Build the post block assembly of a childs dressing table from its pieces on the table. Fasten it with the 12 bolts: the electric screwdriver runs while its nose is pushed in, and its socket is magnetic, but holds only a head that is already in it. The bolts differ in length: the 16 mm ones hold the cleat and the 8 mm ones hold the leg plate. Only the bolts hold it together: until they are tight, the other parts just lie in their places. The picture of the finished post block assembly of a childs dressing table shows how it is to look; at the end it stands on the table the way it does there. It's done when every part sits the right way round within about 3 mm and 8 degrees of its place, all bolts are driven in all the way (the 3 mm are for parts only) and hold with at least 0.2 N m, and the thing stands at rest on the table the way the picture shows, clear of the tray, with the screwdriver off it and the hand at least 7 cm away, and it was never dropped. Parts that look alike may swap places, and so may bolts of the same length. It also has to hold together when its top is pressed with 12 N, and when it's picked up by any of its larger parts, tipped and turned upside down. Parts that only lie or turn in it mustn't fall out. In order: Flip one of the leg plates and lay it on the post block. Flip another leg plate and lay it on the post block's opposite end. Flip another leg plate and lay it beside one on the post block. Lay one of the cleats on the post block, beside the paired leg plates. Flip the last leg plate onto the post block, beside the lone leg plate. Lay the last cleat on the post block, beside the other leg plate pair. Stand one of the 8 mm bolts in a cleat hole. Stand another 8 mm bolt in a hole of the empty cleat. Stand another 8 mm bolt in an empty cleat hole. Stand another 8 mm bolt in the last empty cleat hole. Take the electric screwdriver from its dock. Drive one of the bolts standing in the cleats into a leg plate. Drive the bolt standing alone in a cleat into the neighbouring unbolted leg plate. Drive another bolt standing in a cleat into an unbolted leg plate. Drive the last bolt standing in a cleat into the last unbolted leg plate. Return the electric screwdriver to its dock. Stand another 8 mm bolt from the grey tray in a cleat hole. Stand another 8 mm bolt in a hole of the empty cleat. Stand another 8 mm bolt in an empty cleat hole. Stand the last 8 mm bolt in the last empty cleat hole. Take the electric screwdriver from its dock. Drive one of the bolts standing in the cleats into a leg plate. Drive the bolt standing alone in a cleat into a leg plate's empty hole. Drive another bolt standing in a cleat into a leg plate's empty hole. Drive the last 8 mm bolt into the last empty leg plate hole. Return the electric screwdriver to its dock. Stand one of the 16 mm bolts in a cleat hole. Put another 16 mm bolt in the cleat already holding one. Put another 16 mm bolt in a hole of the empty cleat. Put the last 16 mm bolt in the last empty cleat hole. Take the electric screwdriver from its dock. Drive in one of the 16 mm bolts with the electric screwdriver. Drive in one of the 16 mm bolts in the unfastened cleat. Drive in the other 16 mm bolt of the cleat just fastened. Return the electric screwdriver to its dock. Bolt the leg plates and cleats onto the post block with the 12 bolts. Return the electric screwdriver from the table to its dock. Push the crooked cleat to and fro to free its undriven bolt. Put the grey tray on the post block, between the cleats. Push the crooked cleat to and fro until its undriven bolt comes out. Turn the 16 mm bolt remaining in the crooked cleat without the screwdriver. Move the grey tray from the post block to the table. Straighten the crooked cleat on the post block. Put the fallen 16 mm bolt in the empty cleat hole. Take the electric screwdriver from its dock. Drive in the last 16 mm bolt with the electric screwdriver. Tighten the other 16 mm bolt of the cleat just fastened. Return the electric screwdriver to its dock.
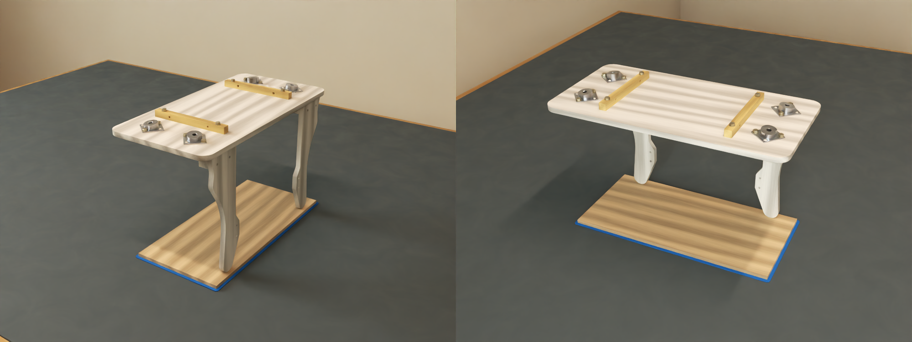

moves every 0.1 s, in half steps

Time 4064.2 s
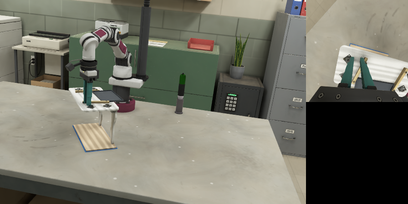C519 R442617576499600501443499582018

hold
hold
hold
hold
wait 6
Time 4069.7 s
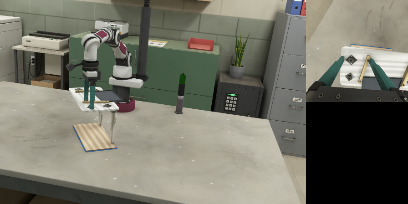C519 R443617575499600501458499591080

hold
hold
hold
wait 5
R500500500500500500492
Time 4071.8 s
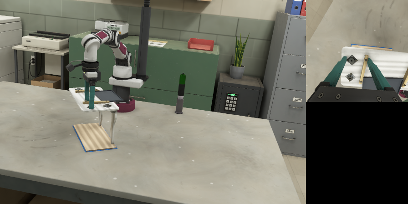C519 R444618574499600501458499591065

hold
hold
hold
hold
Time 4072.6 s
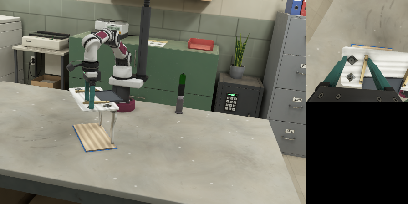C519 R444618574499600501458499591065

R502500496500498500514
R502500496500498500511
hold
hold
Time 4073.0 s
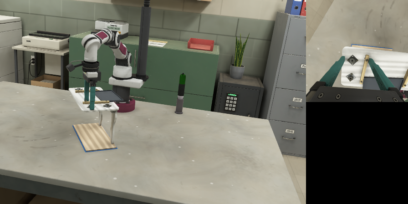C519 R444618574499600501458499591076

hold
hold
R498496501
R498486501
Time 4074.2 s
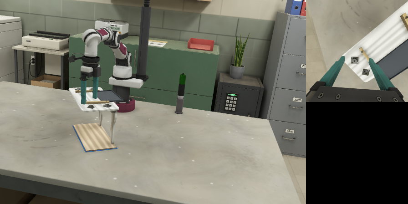C519 R444613574500600501545500589076

R505500514500594500500
R518500541500560500500
R529498566500532500500
R534496579502520499500
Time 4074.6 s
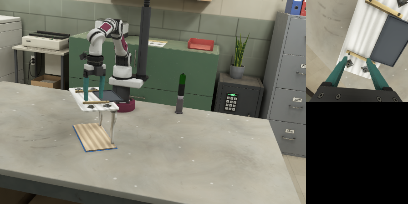C519 R447613582499600500576500565060

R535498584502520499500
R534500587502520499500
R534500587503520500500
R534500587503520500500
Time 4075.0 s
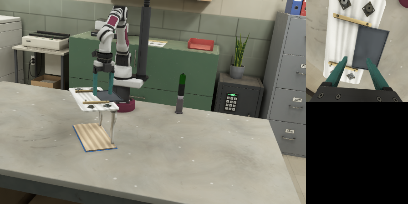C519 R455613602499600499585501552060

R532500581504520499500
R520498550503512498500
R506500518
R501510502
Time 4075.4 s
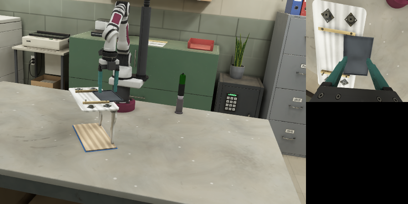C519 R458613610500600500589500546060

R500518500
R499518498
R499514498
R500512500
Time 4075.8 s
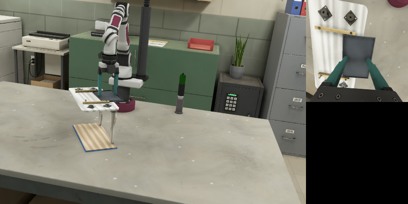C519 R458616610500600501589500546060

R500508500
hold
hold
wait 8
R502500499500500500520
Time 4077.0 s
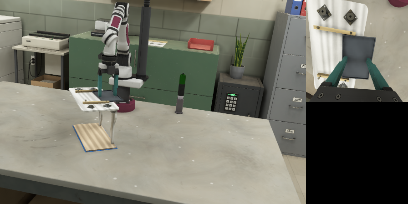C519 R458617610500600500589500546060

hold
hold
hold
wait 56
R499500498
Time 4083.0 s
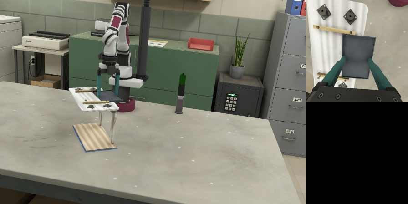C519 R458617610500600500589500546070

R498500497500498500500
R495500496500494500500
R495500496499492498500
R493500498500492500500
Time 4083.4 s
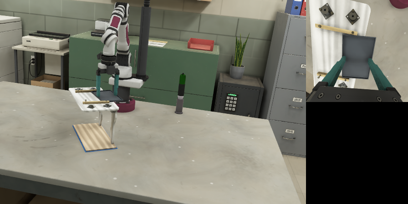C519 R457617610501600501587499549070

R493500498500490500500
hold
R494498499500490500500
hold
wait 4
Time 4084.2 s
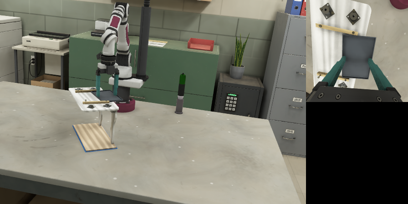C519 R457617610501600501587499549070

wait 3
R494500499
hold
R494500499500492500490
hold
hold
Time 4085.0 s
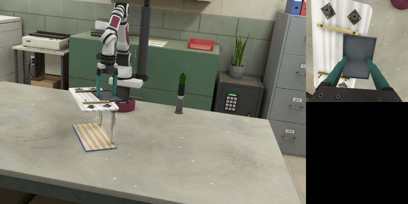C519 R457617610501600500587499550063

hold
R500498500
R502490499
R502482499
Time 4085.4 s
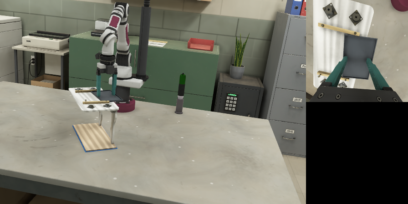C519 R456617610501600501585499552060

R502478499
R500480500500492500500
R500488500500454500500
R500496500498414501460
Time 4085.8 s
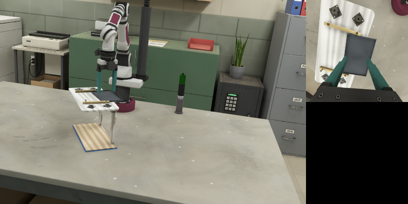C519 R457612609501600501578499563060

R500500500498392501460
R500500500498386501460
R500500500500388500460
R496500495500394500469
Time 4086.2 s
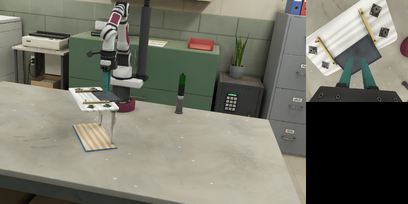C519 R457612609500600500519500598023

R482502469500422500500
R468502439500452500500
R464502425498468501500
R464504422498472501500
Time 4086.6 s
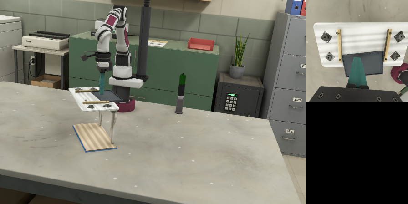C519 R451613599500600502466498594000

R463502420498474501500
R461500417498474501500
R464500417498472501500
R467502425497474500500
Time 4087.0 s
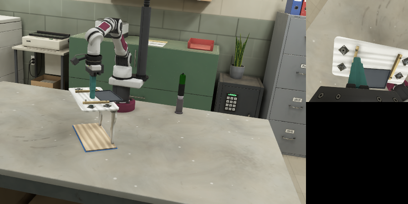C519 R444613582499600503448498585000

R479502451496484501500
R492502479
R498508494
R500516497
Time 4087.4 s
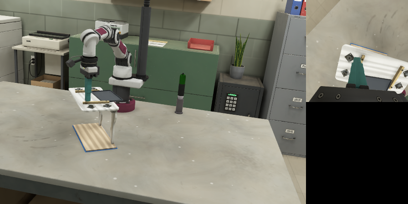C519 R442613576499600501442499581000

R499516498
R499514498
R500510500
R500508500
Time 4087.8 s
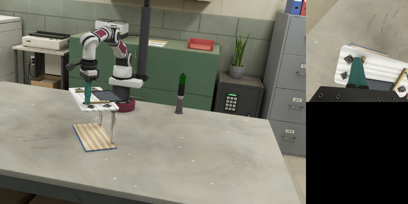C519 R442616576499600501442499582000

R500504500
hold
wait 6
R500502500500500500528
hold
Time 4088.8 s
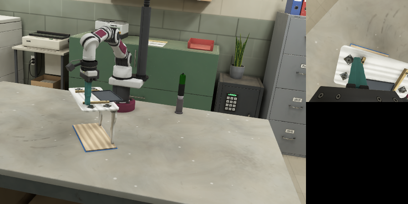C519 R442617576499600501442499582000

R498500501
hold
hold
hold
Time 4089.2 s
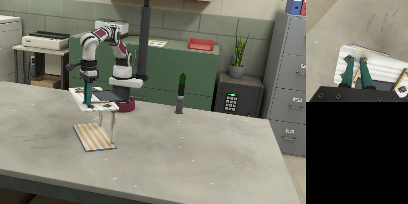C519 R442617576499600501443499582016

hold
hold
hold
hold
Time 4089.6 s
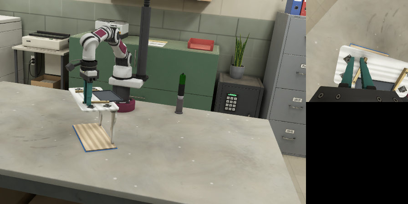C519 R442617576499600501443499582017

hold
hold
hold
hold
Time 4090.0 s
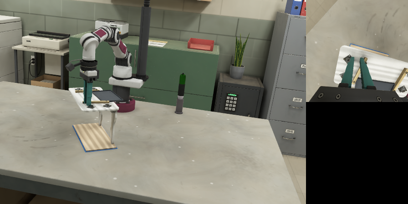C519 R442617576499600501443499582017

hold
hold
hold
hold
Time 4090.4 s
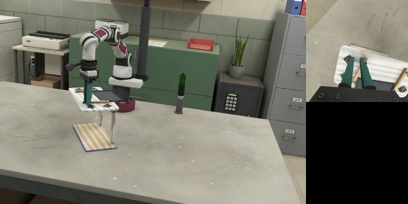C519 R442617576499600501443499582017

hold
hold
hold
hold
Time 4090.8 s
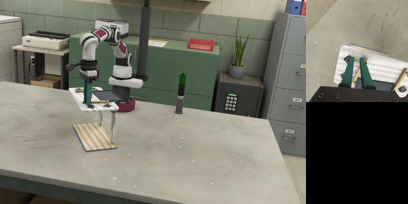C519 R442617576499600501443499582017

hold
hold
hold
hold
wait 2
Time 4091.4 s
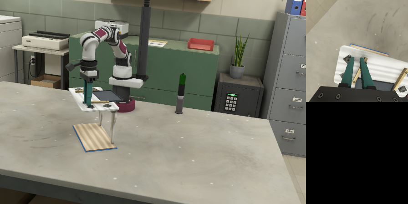C519 R442617576499600501443499582017

hold
hold
hold
hold
